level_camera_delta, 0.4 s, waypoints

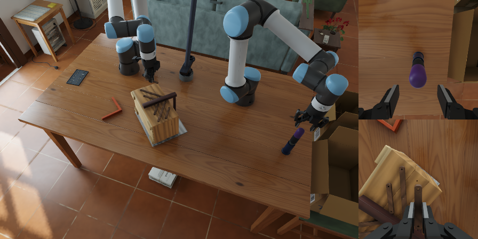R -148 893 957, 1 100 0, 40 0 92, 11. L 605 916 656, -1 100 0, 94 1 -34, 60. Camera 1169, 0 80 60, 100 0 0

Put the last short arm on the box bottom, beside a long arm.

R503533498499499499489 L500502500500500500500
